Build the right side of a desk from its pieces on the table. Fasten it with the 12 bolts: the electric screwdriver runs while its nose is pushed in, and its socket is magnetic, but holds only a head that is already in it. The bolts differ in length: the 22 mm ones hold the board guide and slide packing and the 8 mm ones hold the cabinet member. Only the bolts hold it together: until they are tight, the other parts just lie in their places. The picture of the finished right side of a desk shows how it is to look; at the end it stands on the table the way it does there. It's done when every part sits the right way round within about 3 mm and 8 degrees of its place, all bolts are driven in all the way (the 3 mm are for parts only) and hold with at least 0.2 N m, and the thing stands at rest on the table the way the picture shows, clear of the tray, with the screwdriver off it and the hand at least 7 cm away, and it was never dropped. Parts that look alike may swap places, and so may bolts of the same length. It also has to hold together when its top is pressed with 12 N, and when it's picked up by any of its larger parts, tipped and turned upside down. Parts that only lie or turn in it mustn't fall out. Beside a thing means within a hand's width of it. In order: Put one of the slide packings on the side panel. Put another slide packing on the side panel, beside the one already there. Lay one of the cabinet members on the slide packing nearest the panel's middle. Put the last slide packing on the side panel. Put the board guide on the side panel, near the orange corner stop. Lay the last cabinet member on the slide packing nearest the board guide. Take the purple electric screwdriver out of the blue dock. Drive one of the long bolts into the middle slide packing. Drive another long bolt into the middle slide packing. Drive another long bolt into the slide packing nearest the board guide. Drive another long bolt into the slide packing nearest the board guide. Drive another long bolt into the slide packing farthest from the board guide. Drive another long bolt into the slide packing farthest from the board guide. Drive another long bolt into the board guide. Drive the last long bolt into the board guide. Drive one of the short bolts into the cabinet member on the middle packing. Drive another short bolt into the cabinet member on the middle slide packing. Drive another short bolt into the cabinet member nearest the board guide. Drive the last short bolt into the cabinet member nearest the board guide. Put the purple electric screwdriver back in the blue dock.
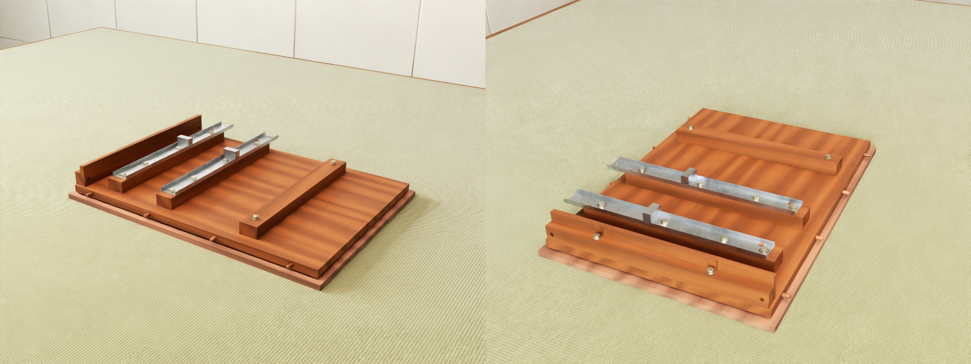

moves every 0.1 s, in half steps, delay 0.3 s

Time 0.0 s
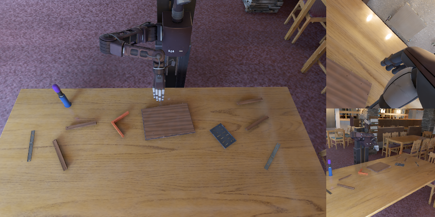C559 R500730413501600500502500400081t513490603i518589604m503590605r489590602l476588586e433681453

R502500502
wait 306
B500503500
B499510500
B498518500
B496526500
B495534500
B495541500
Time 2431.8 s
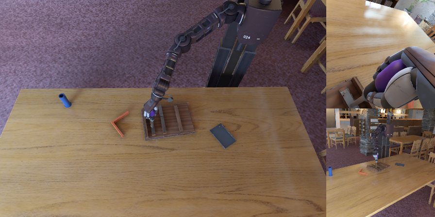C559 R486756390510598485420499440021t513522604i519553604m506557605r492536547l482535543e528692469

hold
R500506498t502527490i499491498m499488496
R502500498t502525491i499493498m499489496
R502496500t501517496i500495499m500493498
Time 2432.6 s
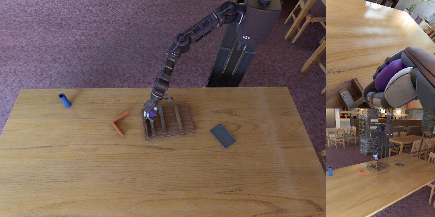C559 R486756390510598485420499440022t513521605i520553604m506557605r492536547l482535543e528692469

Rm500501500
Rt500498500i500502500m500502500
Rt500497499
hold
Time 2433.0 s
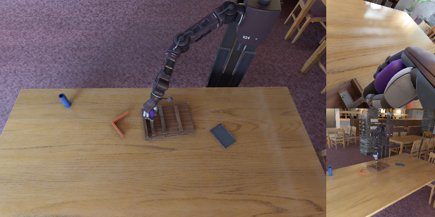C559 R486756390510598485420499440027t513518605i519556604m505560605r492536547l482535543e528692469

hold
Rt500498500i500502500m500501500r500498502l500499501
Ri501503500r500498506l500498504
Ri501504501l500499503
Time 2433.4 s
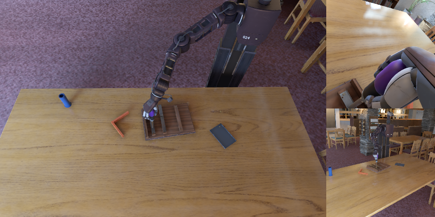C559 R486756390510598485420499440032t513515604i519558604m505561605r492536547l482535543e528692469

Rt500500501r500500506l501499504
Rt500502501m500499500r500500506l501499504
Rt500508500i500497500m500497500r500501503l500499503
Rt501514498i499494499m500494499r500501499l500500499
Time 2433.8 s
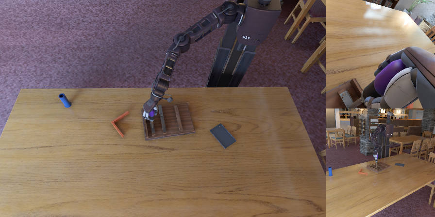C559 R486756390510598485420499440035t513514604i520561605m506562605r492533552l482534546e528692469

R504502500500500500500t501516496i499492498m500493498r500500498
Rt500509498i500497499m500497499r500500498
Rt501513496i500497499m499496498r500500498l501501498
Rr500500498
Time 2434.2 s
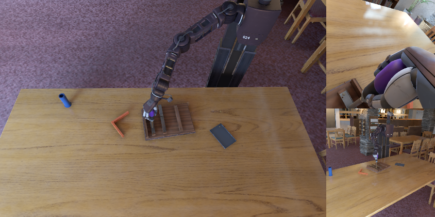C559 R486756390510598486420499440024t513520604i519556604m506558604r492534553l482533548e528692469

Rt501517495i499494499m500493498r500500498l500500498
Rt500516496r500500498l500500498
Ri500496500r500500498
Rr500500498l500500498
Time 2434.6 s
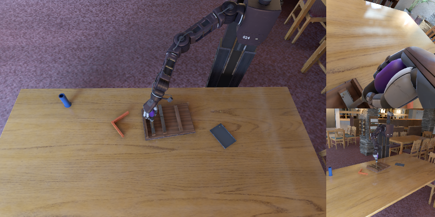C559 R486756390510598486420499440022t514521604i519554604m505557604r492534551l483534546e528692469

Rr500500498l500501498
Rr500501498
hold
hold
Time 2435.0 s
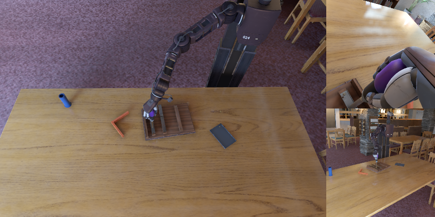C559 R486756390510598486420499440022t514521604i520554604m505557604r492534549l482534543e528692469

Rr500501499
hold
R500502502500498500500
R500502502500494500500r500501499
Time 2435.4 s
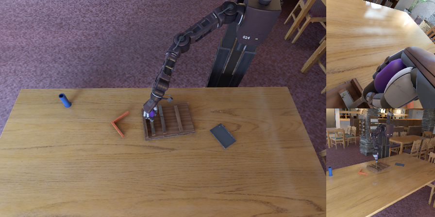C559 R486756390510598486420499440022t514521604i520554605m505557604r492535548l482535543e528692469

R502500500500488502500
R502496500500480502500
R502494500500478502500
R500492500500478500500i499496498
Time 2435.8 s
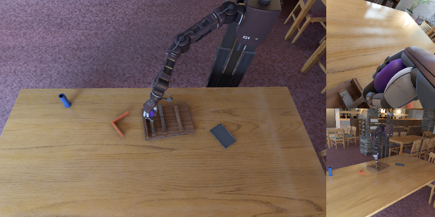C559 R486756390510598486422499438022t514521604i520554605m506557604r492536547l482535543e528692469

R502490500
R502486502498502500500t499516495
R506482502498514502500
R504478504498516502500
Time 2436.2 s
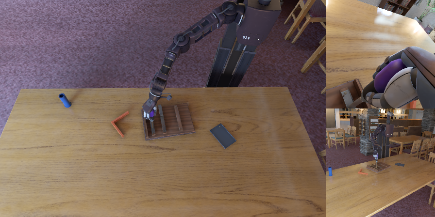C559 R486755389512599488431500428022t514521604i520554604m506557604r492536547l482535543e528692469

R504484502500512502500
hold
R502496500500502500500t500515496
R502496502
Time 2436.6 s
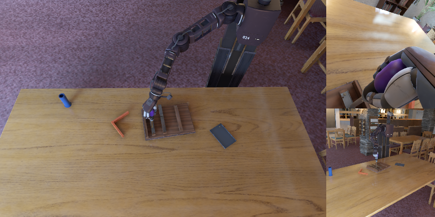C559 R486753390511599487426499433022t513521604i519554604m506557605r492536547l482535543e527691471

hold
hold
hold
hold
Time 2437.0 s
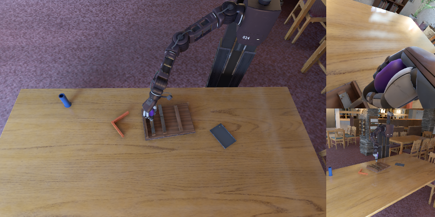C559 R486753389510599487425499434022t513521604i519554604m505557605r492536547l482535543e527691470

hold
hold
hold
Rt499516496
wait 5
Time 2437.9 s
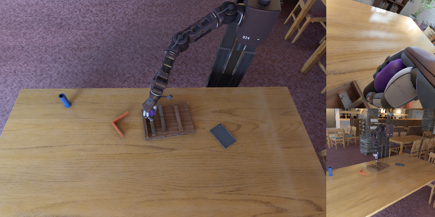C559 R486753389510599487425499434022t513521604i519554604m505557605r492536547l482535543e527691470

hold
hold
hold
Ri499495499
hold
Rt500515496
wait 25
Ri500494498
hold
Rt501515495
hold
hold
hold
hold
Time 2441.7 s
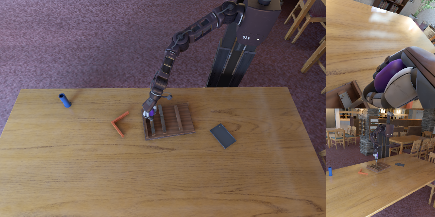C559 R486753389510599487425499434022t513521604i520554604m505557605r492536547l482535543e527691470

hold
hold
Rt500515496
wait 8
R506492502
R508484504
R516474504500498500500
R526468504500492500500t501516496
R538468503500484500500
R548474503500474500500
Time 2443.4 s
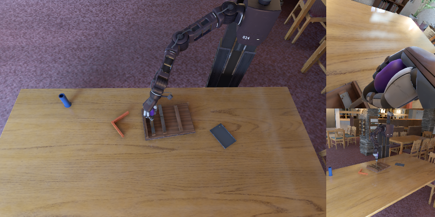C559 R487751389510599487425499434022t513521604i520554604m505557605r492536547l482535543e526689472

R556482503500468500500
R564490505500464500500e488488522
R568494505500460500500
R568494505500458500500
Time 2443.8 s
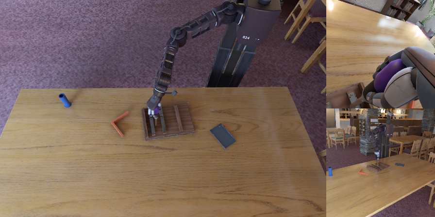C559 R495746390512599488436499423022t514521604i520554604m505557605r492536547l482535543e523687477

R570496505500460500500t500515496
R568496503500460500500
R568496501502460500500
R568498501502458500500m500493498
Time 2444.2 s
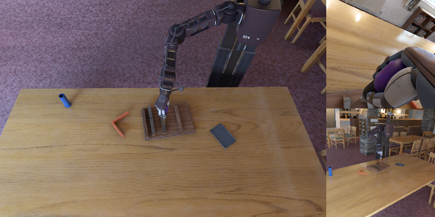C559 R510746390514599492462498408022t514521604i520554604m506557605r492536547l482535543e521686480

R570498503500458500500
R564498505500462498500
R562496505500462498500
R566496505500462500500
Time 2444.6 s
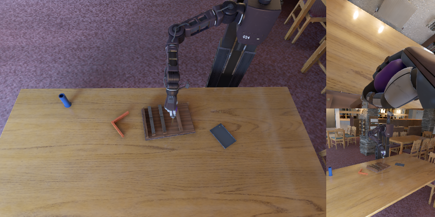C559 R521746390515599497485499401022t513521604i520554604m506557605r492536547l482535543e521686481

R568496503500460500500
R568496503500460500500
R568496503500458500500e508504480
R570498501502458500500
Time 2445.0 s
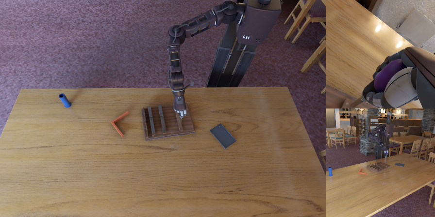C559 R533746391516599501511499401022t513521604i520554604m506557605r492536547l482535543e522688480

R568496501502460500500t501515496
R570496503500460500500
R568496505500460500500
R568496505500460500500
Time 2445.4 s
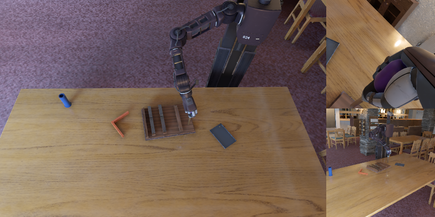C559 R546746392515599506538500408022t514521604i520554604m506557605r492536547l482535543e524689475

R566496503500460500500
R566496503500462500500
R566496503500462500500e521504466
R566496503500462500500
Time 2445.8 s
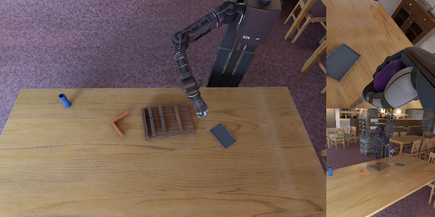C559 R559746392512599510562500421022t514521604i520554604m506557605r492536547l482535543e527691470

R566498503500460500500
R568498503502460500500i498494498
R570496505500460502500
R570496503500460502500
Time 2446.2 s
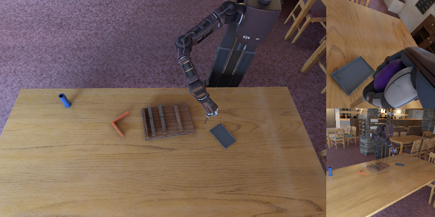C559 R573746393509599513582500443022t514521604i520554604m506557605r492536547l482535543e532692463

R568496503500460500500
R568496505500460500500e541500457
R564502505500462500500
R554514503500468500500t500515496
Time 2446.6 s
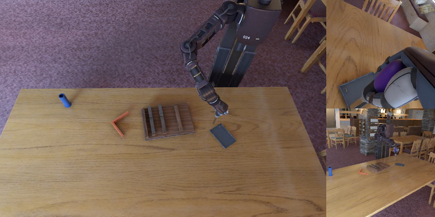C559 R585746393505599515593501464022t514521604i519554604m506557605r492536547l482535543e539694456

R542530503500476500500
R530544504500484502500
R520546502500490502500
R510540502
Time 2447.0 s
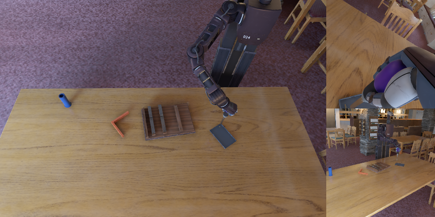C559 R596750394501599516599501487022t513521604i519554604m506557605r492536547l482535543e547696449

R504526502
Ri500494498
hold
hold
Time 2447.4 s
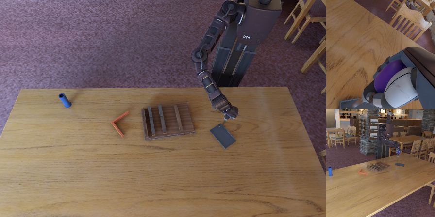C559 R597757394500599516599501490022t513521604i519554604m506557605r492536547l482535543e551700448

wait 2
Re496492496
Re494480492
Re494470488
R502496500e496466488
